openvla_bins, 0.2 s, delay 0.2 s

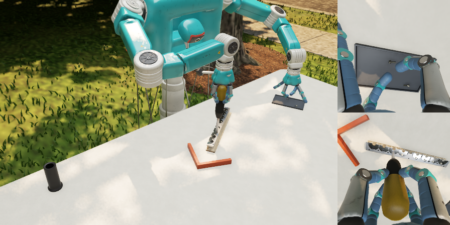R 200 -53 1120, 1 85 53, 81 -32 49, 26, tips 0 -19 123, 21 0 122, 0 20 123, -19 0 123. L 611 -84 1480, 6 85 53, 86 -31 40, 13, tips 0 13 112, 94 0 110, 0 -13 111, -96 0 109. Base. Camera 734, 0 -85 -53

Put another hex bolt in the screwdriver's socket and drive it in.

129 126 127 130 126 127 23 128 128 128 128 128 128 128 128 128 128 128 128 128 128 128 128 128 128 26 128 128 128 128 128 128 128 128 128 128 128 128 128 128 128
